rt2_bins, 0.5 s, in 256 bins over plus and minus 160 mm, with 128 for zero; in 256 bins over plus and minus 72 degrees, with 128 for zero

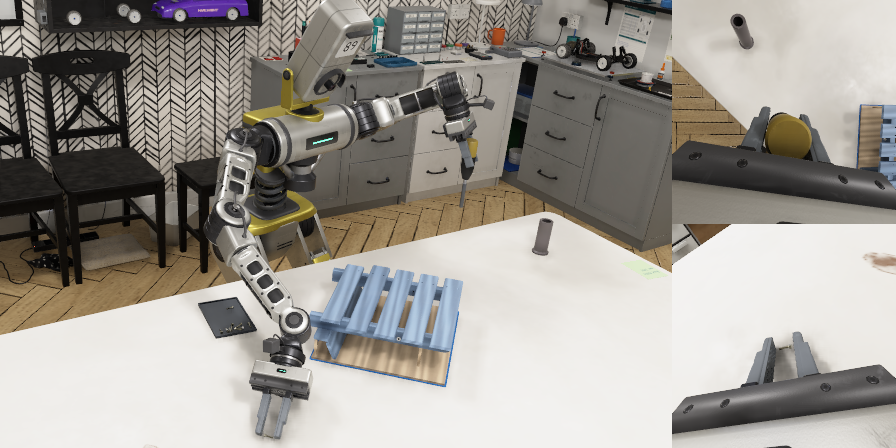R 609 -610 15, 44 -69 -57, -84 -54 0, 24. L 394 285 284, 39 15 -91, 34 -94 -1, 36. Base. Camera 1391 -1341 944, -61 67 -42, 72 69 7

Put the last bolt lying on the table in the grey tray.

0 128 128 128 129 128 128 219 128 128 128 128 128 128 194 128 128 128
